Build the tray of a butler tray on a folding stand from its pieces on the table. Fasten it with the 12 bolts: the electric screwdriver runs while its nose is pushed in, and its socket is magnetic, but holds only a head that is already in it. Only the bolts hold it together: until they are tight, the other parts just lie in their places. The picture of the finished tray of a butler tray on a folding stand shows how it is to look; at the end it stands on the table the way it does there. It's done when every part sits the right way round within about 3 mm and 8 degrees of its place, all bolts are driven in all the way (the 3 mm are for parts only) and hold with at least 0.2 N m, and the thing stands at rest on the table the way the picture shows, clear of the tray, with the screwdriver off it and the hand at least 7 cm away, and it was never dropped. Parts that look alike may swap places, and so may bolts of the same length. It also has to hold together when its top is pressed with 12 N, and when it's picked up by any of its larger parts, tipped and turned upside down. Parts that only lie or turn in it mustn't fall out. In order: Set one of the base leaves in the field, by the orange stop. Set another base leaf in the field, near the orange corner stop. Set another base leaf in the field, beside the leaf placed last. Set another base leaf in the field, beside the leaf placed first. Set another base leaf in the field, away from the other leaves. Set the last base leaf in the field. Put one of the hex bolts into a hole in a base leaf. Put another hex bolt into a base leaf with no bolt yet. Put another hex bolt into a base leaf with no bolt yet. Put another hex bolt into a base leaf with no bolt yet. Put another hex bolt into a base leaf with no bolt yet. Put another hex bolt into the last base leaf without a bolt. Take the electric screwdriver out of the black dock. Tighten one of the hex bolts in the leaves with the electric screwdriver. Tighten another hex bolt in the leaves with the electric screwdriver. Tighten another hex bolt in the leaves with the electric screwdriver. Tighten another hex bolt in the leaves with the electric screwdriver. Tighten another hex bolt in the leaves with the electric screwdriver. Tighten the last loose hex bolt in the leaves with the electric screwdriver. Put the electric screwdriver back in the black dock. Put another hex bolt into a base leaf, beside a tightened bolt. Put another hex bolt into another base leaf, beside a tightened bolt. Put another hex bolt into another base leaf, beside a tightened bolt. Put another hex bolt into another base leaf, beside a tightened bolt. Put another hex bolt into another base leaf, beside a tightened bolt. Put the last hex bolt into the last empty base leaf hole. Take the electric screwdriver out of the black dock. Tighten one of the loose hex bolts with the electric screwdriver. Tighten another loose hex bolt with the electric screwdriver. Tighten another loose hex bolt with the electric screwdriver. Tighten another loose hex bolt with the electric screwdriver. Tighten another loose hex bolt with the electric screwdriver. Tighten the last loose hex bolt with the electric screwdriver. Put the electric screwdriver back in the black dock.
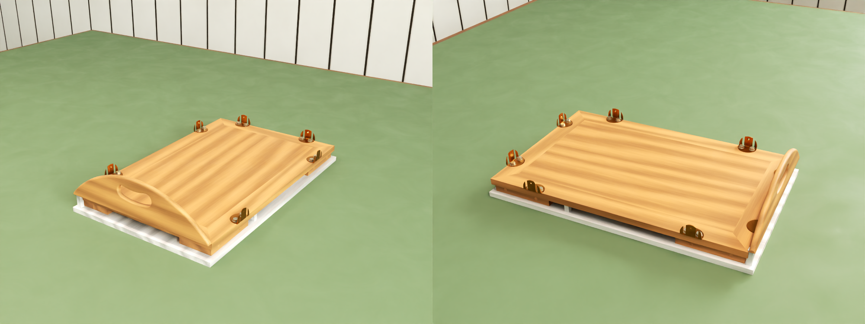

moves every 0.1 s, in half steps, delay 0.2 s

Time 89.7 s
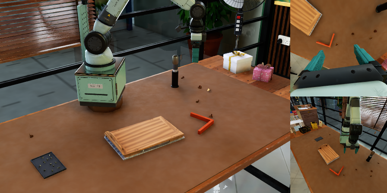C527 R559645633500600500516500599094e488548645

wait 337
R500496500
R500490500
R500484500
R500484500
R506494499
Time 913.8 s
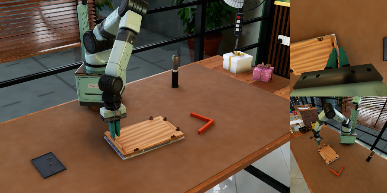C527 R462695540502600496411500454011e486575592

R393500468502510501500
R393500468502510501500
R394500466502512501500
R396502467502512501500
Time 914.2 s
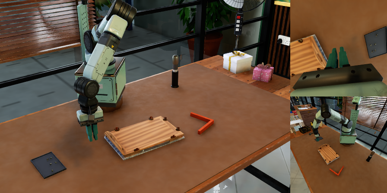C527 R437694532501600498408501462011e472579580

R396506470502510501500
R398522471502508501500
R406540470502508501500
R423554474
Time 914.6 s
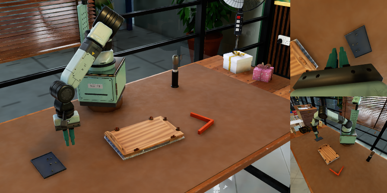C527 R417695527501600499405500468011e462584574

R437562482500504500500
R455558487
R475542494
R488526496499500502500
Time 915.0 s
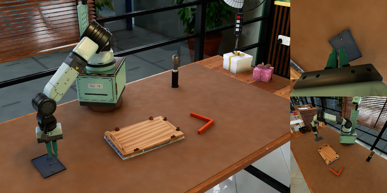C527 R402707522501600500404501472011e450596566

R496518499
R500510500
R502504501
hold
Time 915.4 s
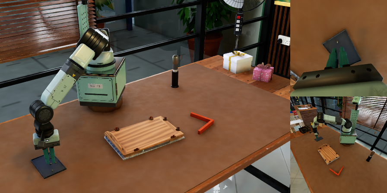C527 R400712521500600500404500472011e446602564

hold
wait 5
R501502498
R501506496
R502508494
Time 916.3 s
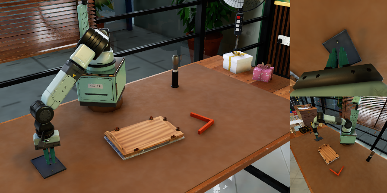C527 R400712521500600500404500472011e446602564

R502508494
R503508492
R503510492
R503510492
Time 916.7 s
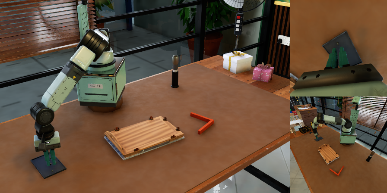C527 R400714520500600500404500472011e446604564

R503510492
R502510494
R500512497500502500500
R501512498
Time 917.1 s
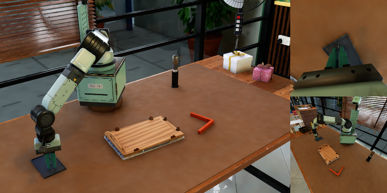C527 R401716518500600500404500472011e446606563

R501510498
R500508500
R498508499
R500506500
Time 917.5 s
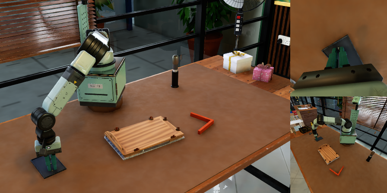C527 R401718518500600500404500473011e446608563

hold
R500502500
hold
R499500502
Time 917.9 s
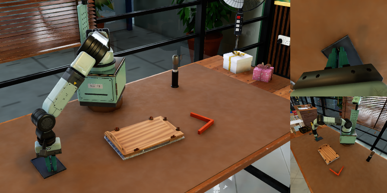C527 R401719518500600500404500473011e446609563

hold
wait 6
R498502499
hold
hold
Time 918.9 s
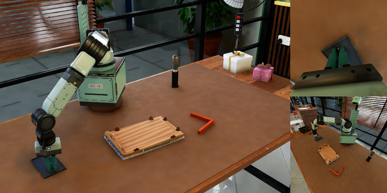C527 R401719518500600500404500473011e446609563

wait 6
R500500500500500500495
hold
hold
hold
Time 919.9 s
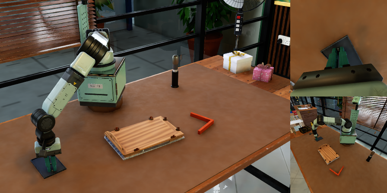C527 R401719518500600500404500473011e446609563

R500500500500500500497
hold
hold
hold
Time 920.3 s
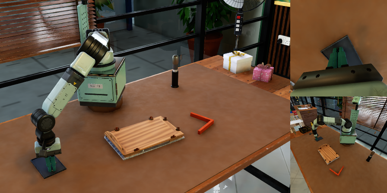C527 R401720518500600500404500473006e446609563

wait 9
R500498500
R500494500
R500488500
R498482499
R504476501
R515468506
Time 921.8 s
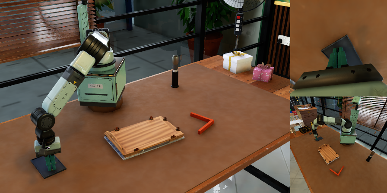C527 R401718518500600500404500473006e446608563

R531454515
R547438524
R563430533500498500500
R573434539
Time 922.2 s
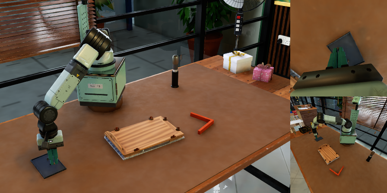C527 R405710520500600500404500473006e449602564

R582446544
R587460547500498500500
R593474549
R598486548503498500500
